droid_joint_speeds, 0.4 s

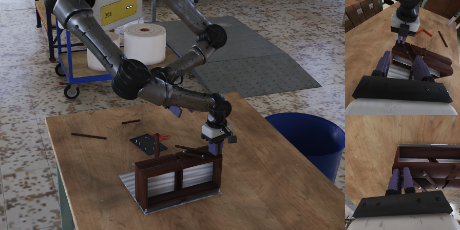R joints 58 12 -91 61 65 -69 -107, 553 -50 182, 0 0 -100, -32 -95 0, 10. L joints 46 23 -109 113 -32 -83 -81, 392 -4 274, 90 -25 -36, -27 -96 0, 54. Torso joints 583. Base. Camera 1321 -1507 1174, -49 74 -46, 83 56 2

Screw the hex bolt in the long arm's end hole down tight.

[0.12, -0.01, -0.25, 0.00, 0.19, 0.13, -2.18, 1.00, 0.00, 0.00, 0.00, 0.00, 0.00, 0.00, 0.00, 0.42, -0.001, 0.000, 0.000, 0.000]
